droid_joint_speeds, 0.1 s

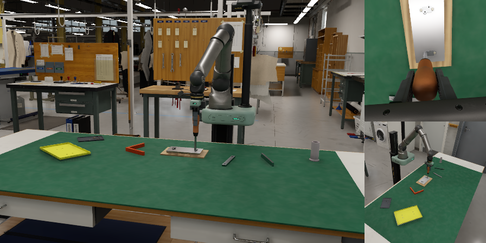R joints -16 34 -27 107 21 44 -113, 535 -53 169, 0 -1 -100, -100 0 0, 34. Torso joints 541. Base. Camera 2296 301 532, -95 -23 -20, -24 97 1

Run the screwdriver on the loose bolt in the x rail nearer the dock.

[-0.01, -0.01, 0.00, 0.02, 0.00, -0.02, 0.00, 1.00, 0.000, 0.000, 0.000, 0.00]
